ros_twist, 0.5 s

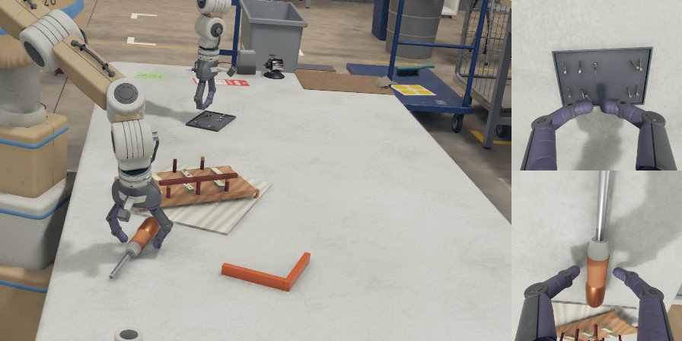R 489 -419 20, -1 30 -95, -100 -4 0, 50, tips 0 -34 146, 0 33 146. L 353 410 30, 0 1 -100, -7 -100 -1, 9, tips 0 13 130, 0 -12 130. Base. Camera 999 -1784 739, -20 91 -36, 96 25 9

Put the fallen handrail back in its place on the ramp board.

right_twist: {linear: {x: 0.001, y: -0.004, z: 0.015}, angular: {x: 0.00, y: 0.00, z: 0.00}}
right_gripper: {position: 0.057}
right_thumb: {thumb_x: 0.000, thumb_y: -0.003, thumb_z: 0.000}
right_index: {index_x: 0.000, index_y: 0.003, index_z: 0.000}
left_twist: {linear: {x: 0.000, y: 0.000, z: 0.000}, angular: {x: 0.00, y: 0.00, z: 0.00}}
left_gripper: {position: 0.009}
left_thumb: {thumb_x: 0.000, thumb_y: 0.000, thumb_z: 0.000}
left_index: {index_x: 0.000, index_y: 0.000, index_z: 0.000}
cmd_vel: {linear: {x: 0.000, y: 0.000}, angular: {z: 0.000}}
